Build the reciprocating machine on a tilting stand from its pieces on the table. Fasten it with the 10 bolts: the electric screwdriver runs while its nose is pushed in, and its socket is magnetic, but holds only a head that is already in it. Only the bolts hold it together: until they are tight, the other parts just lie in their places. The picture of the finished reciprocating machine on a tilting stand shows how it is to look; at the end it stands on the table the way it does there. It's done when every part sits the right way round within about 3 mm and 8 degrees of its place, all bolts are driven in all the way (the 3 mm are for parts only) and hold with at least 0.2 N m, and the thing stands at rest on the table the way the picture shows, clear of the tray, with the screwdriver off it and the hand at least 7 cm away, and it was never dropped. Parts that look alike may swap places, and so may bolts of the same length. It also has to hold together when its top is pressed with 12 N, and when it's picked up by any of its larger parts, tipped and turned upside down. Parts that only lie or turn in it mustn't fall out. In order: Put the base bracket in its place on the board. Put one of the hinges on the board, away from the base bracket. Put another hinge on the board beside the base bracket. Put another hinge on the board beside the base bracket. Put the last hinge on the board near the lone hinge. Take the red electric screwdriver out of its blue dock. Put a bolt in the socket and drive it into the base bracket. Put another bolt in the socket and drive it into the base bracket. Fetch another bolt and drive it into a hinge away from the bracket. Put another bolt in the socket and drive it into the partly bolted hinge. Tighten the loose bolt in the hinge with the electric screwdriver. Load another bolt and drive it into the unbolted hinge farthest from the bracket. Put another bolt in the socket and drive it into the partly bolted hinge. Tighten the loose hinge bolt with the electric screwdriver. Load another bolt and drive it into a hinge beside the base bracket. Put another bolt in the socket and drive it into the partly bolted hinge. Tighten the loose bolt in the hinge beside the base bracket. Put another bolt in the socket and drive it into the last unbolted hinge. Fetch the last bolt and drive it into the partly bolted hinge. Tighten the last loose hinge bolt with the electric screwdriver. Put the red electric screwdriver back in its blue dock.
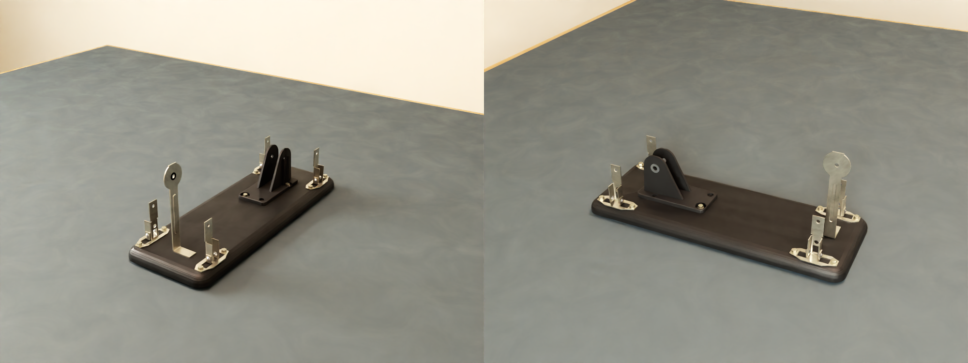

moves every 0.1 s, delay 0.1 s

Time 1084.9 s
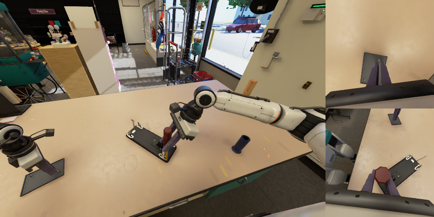C539 R502607315451586487477502597030e606555301 L372635300490599495579505439008e373560229 E486540

hold
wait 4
L501501500501501500509
R500501499 L502504502502503499500
R500502499 L503508503502506498500
R499503499 L503509503502507498500
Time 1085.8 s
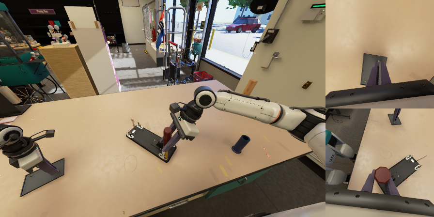C539 R502607315451586487477502597030e606555301 L373636300491600497577505437008e373561228 E486540

R499504499 L502509502502506498500
R500505499 L501506501501504499500
R500505500 L501504501
R500505500 L501503501
L500503500
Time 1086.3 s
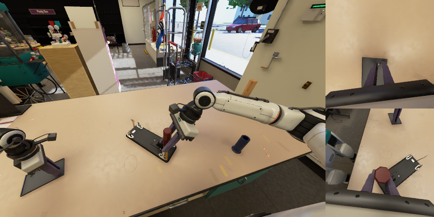C539 R501608315451586487477502597030e605556301 L374640302493600500572505431017e373562228 E486540

L500503500
R500504499 L500502500
L500501500
L500501500501500500496
R501503500
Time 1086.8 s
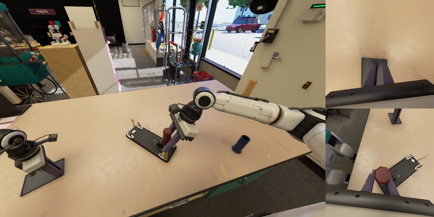C539 R501608315451586487477502597030e605556301 L374641301493600500572505431017e373562228 E486540

hold
R501504500 L500500500499500500506
hold
hold
L500500500500500500487
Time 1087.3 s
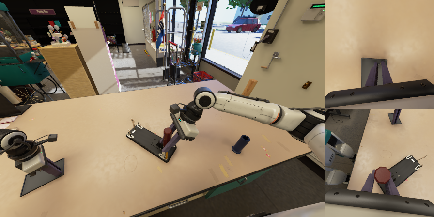C539 R502608315451586487477502597030e606556301 L374641301493600500572505431013e373562228 E486540

R500504500
hold
hold
R500503500 L499500500
L496500501
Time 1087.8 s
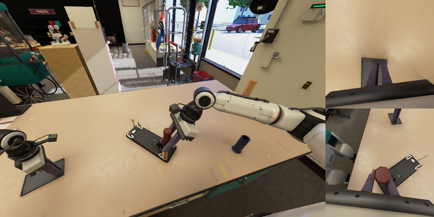C539 R502608315451586487477502597030e605556301 L374641301493600500572505431011e373562227 E486540

L492500501
L491499500
L492499500500500500514
L495500500500500500506
hold
